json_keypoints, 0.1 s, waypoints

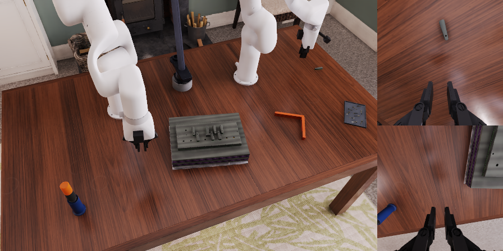R 443 -310 962, 1 -1 -100, 24 97 -1, 16. L 77 640 856, 0 0 -100, 89 -46 1, 26. Camera 1114 -388 1861, -60 23 -77, 35 94 1
{"right": {"points": [442.8, -308.7, 1082.3, 439.2, -327.5, 962.5, 447.7, -292.3, 962.2]}, "left": {"points": [76.6, 640.2, 976.5, 97.7, 629.3, 856.6, 56.7, 650.5, 856.4]}}

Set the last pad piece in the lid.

{"right": {"points": [441.8, -310.2, 1082.4, 438.6, -327.7, 962.4, 447.1, -292.6, 962.5]}, "left": {"points": [42.0, 677.9, 962.9, 64.1, 673.4, 842.8, 18.7, 682.0, 843.0]}}
